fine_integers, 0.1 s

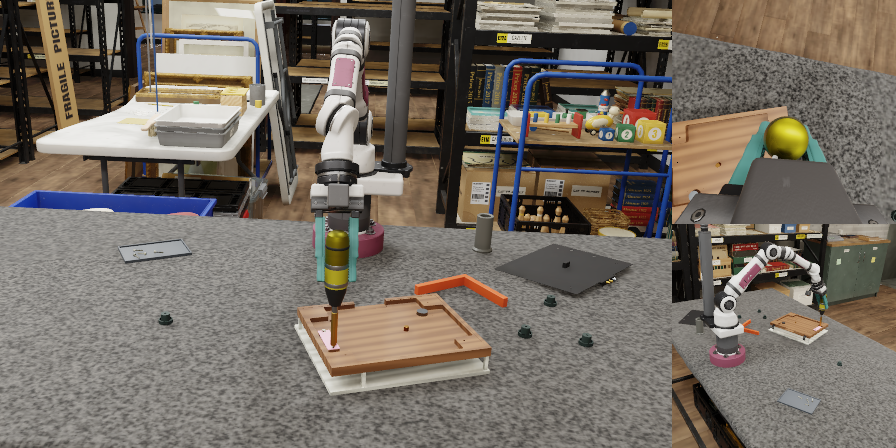R 587 -5 176, 46 5 -89, 10 -99 0, 37. Camera 1596 27 608, -94 -3 -33, -5 100 4
58654,-524,17559,-30253,-1567,-7383,3651

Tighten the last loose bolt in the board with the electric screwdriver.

58624,-505,17586,-30262,-1555,-7358,50
